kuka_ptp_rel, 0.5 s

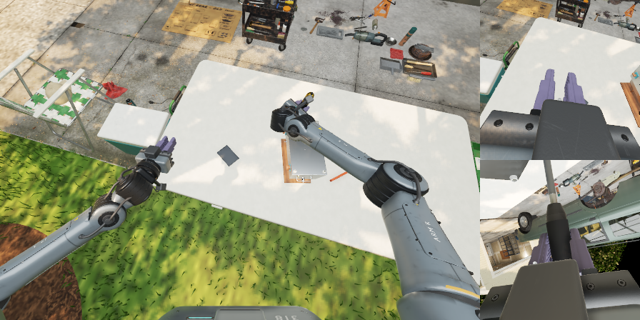R joints 58 25 -81 68 -10 -79 -61, 711 -266 1114, 65 -59 -48, 72 69 12, 30. L joints 2 63 -37 129 12 -42 54, 506 247 1187, 89 -16 -42, -18 -98 0, 18. Torso joints 651. Base. Head 0 69. Camera 216 0 1758, 36 0 -93, 0 -100 0

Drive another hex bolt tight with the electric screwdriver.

R: PTP_REL {A1 0.45, A2 -5.17, A3 6.56, A4 -9.30, A5 -6.07, A6 1.54, A7 -5.96}
R: GRIP(0.4)
L: PTP_REL {A1 -0.06, A2 -0.04, A3 -0.05, A4 0.04, A5 0.12, A6 -0.02, A7 -0.10}
